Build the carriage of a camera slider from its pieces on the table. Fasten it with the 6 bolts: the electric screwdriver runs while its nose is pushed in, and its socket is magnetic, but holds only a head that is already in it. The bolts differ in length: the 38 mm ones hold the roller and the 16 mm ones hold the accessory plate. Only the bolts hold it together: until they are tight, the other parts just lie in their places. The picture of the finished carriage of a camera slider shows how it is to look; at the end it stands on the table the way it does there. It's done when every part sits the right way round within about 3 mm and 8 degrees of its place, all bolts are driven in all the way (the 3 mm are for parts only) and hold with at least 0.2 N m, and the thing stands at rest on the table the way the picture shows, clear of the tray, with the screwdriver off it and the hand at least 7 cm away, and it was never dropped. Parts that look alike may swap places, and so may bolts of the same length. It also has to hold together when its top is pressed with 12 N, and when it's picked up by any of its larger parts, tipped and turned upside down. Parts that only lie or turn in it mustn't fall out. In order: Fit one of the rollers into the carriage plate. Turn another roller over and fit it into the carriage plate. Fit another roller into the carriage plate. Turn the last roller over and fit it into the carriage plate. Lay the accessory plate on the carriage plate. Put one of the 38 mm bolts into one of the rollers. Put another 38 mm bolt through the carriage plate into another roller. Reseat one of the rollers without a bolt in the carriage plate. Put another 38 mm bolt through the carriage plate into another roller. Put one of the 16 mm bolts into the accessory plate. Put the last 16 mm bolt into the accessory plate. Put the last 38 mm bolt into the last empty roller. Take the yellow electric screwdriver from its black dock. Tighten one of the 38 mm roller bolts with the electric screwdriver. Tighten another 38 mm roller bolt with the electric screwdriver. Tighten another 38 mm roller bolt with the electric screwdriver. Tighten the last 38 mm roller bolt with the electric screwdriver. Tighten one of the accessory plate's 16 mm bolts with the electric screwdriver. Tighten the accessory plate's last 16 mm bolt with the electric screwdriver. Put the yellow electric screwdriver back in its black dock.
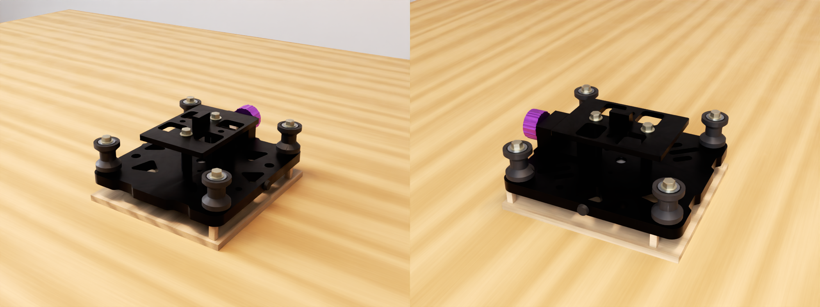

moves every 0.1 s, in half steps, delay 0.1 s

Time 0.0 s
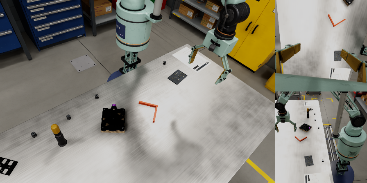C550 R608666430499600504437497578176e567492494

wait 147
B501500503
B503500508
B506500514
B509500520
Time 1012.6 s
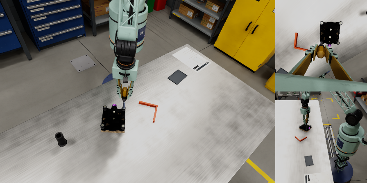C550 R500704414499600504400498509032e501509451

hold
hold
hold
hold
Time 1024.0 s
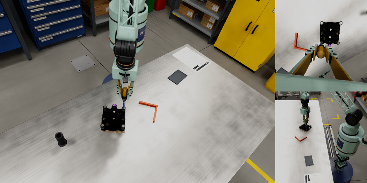C550 R500704414499600504400499509032e501509451

hold
hold
hold
hold
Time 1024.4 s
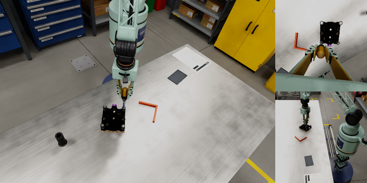C550 R500704414499600504400499509032e501509451

hold
hold
hold
hold
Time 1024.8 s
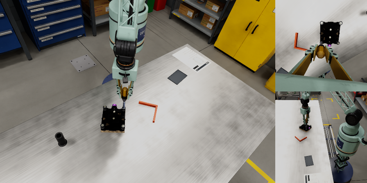C550 R500704414499600504400499509032e501509451

hold
hold
hold
hold
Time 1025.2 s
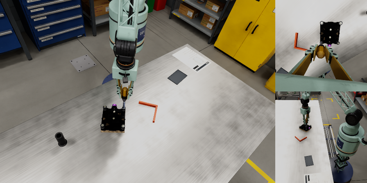C550 R501704414499600504400499509032e501509451

hold
hold
hold
hold
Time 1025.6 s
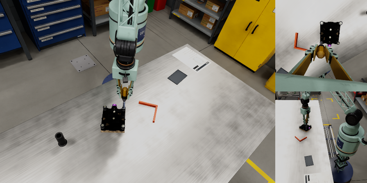C550 R501704414499600504400499509032e501508451

hold
hold
hold
hold
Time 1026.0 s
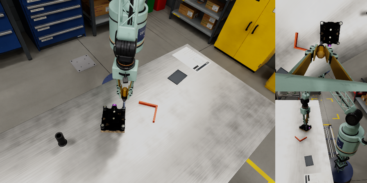C550 R500704414499600504400499509032e501509451

hold
hold
hold
hold
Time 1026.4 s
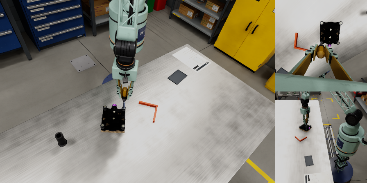C550 R500704414499600504400499509032e501509451

hold
hold
hold
hold
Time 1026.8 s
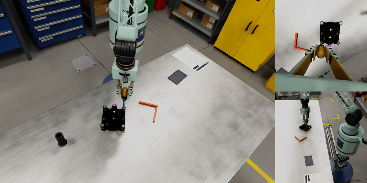C550 R500704414499600504400499509032e501509451

hold
hold
hold
hold
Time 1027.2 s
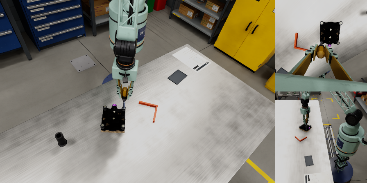C550 R500704414499600504400499509032e501509451

hold
hold
hold
hold
